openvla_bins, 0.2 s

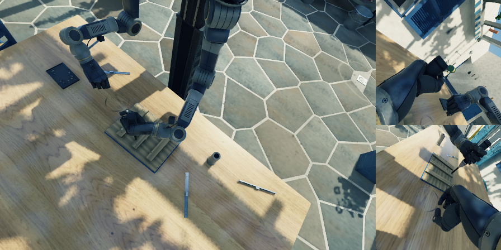R -406 -193 925, -17 41 89, 68 70 -20, 1, tips 18 35 106, 18 60 108, 6 43 74, -10 40 66, -21 39 60. L -257 -53 754, -69 -71 14, 66 -53 53, 0, tips 36 -63 103, 20 -36 71, 5 -34 71, -9 -30 66, -21 -29 65. Base. Camera 907, 17 -42 -89

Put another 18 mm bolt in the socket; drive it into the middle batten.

128 128 128 128 128 128 5 128 128 128 128 128 128 128 128 128 128 128 128 128 128 128 128 128 129 128 128 128 0 128 128 128 128 128 128 128 128 128 128 128 128 128 128 128 128 128 128
